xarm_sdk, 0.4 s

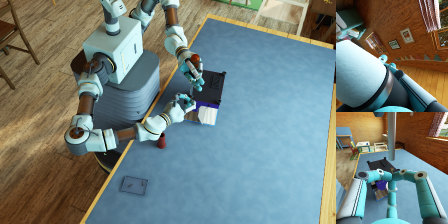R 496 -169 1085, 34 93 -12, 79 -35 -50, 0, tips 0 -8 132, 6 4 133, -7 3 132. L 545 -227 1278, 73 -69 -2, 69 73 1, 21, tips 0 -20 140, 15 -14 156, -15 -7 155. Base. Camera 718 -947 2034, -24 57 -79, 92 40 1
right.set_servo_cartesian([495.8, -169.1, 1085.4, -103.3, -59.3, -8.7])
right.set_gripper_position(0)
right.move_thumb(0.0, -8.2, 132.4)
right.move_index(6.2, 3.7, 132.6)
right.move_middle(-6.6, 3.3, 132.0)
left.set_servo_cartesian([545.3, -227.5, 1278.5, 158.1, 88.6, 114.8])
left.set_gripper_position(128)
left.move_thumb(0.0, -19.6, 140.3)
left.move_index(14.5, -13.8, 156.1)
left.move_middle(-14.5, -7.4, 155.2)
base.move(0.0, 0.0, 0.0)

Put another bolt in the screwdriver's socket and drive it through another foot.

right.set_servo_cartesian([495.5, -168.9, 1086.2, -103.3, -59.3, -8.7])
right.move_thumb(0.0, -3.9, 128.9)
right.move_index(4.2, 1.7, 131.5)
right.move_middle(-2.7, 1.3, 129.0)
left.set_servo_cartesian([545.1, -227.3, 1278.9, 162.5, 88.2, 119.2])
left.set_gripper_position(143)
left.move_thumb(4.0, -35.3, 127.8)
left.move_index(9.3, -2.8, 153.6)
left.move_middle(-15.5, 0.6, 154.2)
base.move(0.0, 0.2, 0.0)
